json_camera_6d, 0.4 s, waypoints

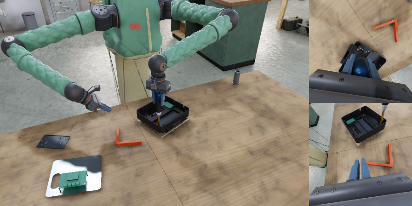R -245 33 1306, 68 40 62, 40 51 -77, 7. L 20 -6 1228, 2 82 57, -89 -24 39, 34. Camera 913, -2 -82 -57
{"right": {"position": [-0.245, 0.033, 1.306], "rotation": [0.621, -0.762, -0.183, 0.396, 0.506, -0.766], "gripper": 0.007}, "left": {"position": [0.020, -0.006, 1.228], "rotation": [-0.459, 0.515, -0.724, -0.888, -0.244, 0.389], "gripper": 0.034}}

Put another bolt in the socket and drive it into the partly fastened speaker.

{"right": {"position": [-0.245, 0.033, 1.306], "rotation": [0.621, -0.762, -0.182, 0.396, 0.506, -0.766], "gripper": 0.009}, "left": {"position": [0.020, -0.003, 1.230], "rotation": [-0.459, 0.515, -0.724, -0.888, -0.245, 0.389], "gripper": 0.000}}
